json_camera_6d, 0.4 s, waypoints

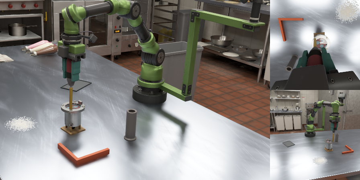R -230 -50 1256, -8 93 35, -76 -28 58, 36. Camera 657, 6 -93 -36
{"arm": {"position": [-0.230, -0.050, 1.256], "rotation": [-0.641, 0.221, -0.735, -0.764, -0.281, 0.581], "gripper": 0.036}}

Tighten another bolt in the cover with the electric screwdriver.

{"arm": {"position": [-0.229, -0.043, 1.258], "rotation": [-0.641, 0.228, -0.733, -0.764, -0.277, 0.582], "gripper": 0.026}}
